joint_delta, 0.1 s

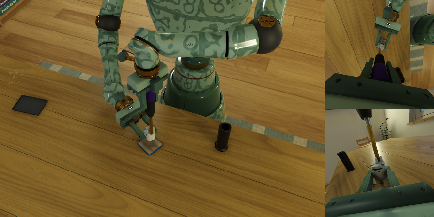R joints 17 18 -41 71 -58 35 -124, 471 -17 64, 49 86 -14, 87 -50 0, 35. L joints 88 9 -90 81 117 -105 -11, 481 -2 247, 1 -1 -100, -90 44 -1, 35. Torso joints 385. Base. Camera 1075 285 989, -60 -25 -76, -37 93 -1

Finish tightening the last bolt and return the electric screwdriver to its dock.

R501499502498501501499498 L491498501493494506492490
